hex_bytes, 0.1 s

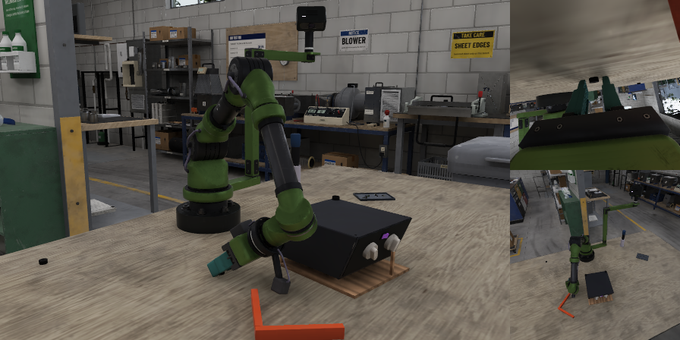R -65 359 828, -62 60 51, -64 0 -77, 28. Camera 378, 0 20 98, 100 0 0

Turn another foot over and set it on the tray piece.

800800800800800800BAE
